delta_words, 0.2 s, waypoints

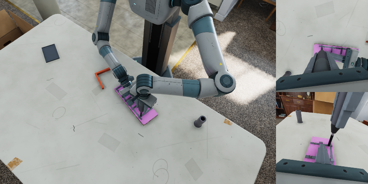R 57 1025 432, 54 48 -69, -79 -1 -62, 0. L 48 916 391, 1 100 1, -80 0 60, 37. Base. Camera 1056, 3 88 47, 100 -3 0

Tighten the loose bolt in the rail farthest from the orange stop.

R left 1 down 8 away 1 tipaway 1 tipleft 1 L right 1 up 10 close 37 B500500500
